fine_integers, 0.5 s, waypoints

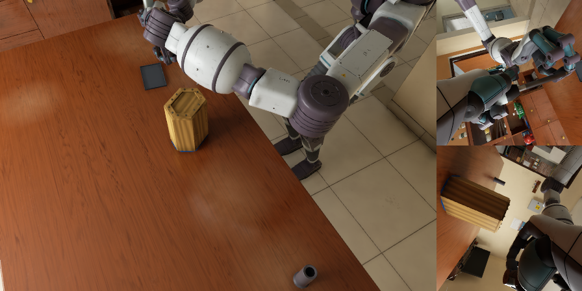R 740 -163 244, 94 30 -14, -29 95 11, 0, tips 24 50 133, 28 65 135, 9 55 83. L 777 -214 378, 54 -76 -37, 82 57 4, 0, tips 85 -117 98, 31 -42 85, 7 -42 71. Base. Camera 962 710 1008, -26 -49 -83, -89 46 1
74004,-16320,24362,-1725,17137,3106,0,2397,5014,13308,2808,6512,13483,897,5523,8280,77690,-21416,37827,9513,17579,-5975,0,8518,-11701,9755,3115,-4175,8547,731,-4193,7106,0,0,0

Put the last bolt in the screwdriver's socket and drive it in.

74140,-16136,24570,-1730,17130,3114,0,2492,5290,13186,2842,6301,13369,898,5524,8292,77660,-21389,37882,9541,17631,-5956,0,8268,-11797,9830,3191,-4301,7952,728,-4519,6973,-10,-1,-2
